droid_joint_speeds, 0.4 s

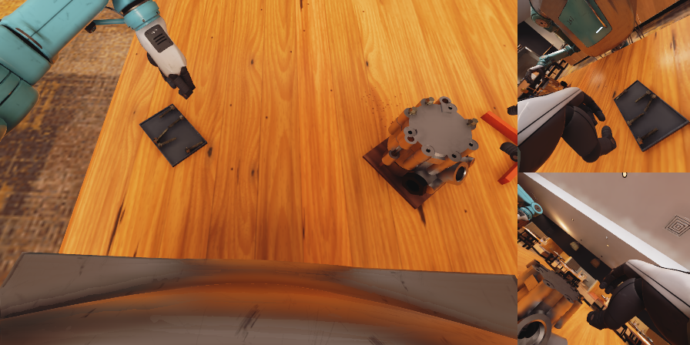R joints -20 21 50 127 104 -50 -56, 394 -396 172, 72 27 -64, 60 23 77, 48, tips 15 16 124, 21 78 125, 4 79 125. L joints 77 27 -60 58 99 -102 -103, 536 195 73, 2 -1 -100, 67 74 0, 5, tips 18 -32 106, 18 -61 108, 6 -43 74. Torso joints 234. Base. Head 3 66. Camera 158 3 503, 40 2 -92, 4 -100 0

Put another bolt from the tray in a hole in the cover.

[0.00, 0.00, 0.00, 0.00, 0.00, 0.00, 0.00, 0.50, 0.000, 0.000, 0.000, 0.000, 0.000, 0.000, 0.000, 0.000, 0.000, -0.17, 0.00, -0.12, 0.00, -0.13, -0.03, -0.10, 0.95, 0.000, 0.000, 0.000, 0.000, 0.000, 0.000, 0.000, 0.000, 0.000, 0.000, 0.000, 0.000, 0.000, 0.00, 0.00]
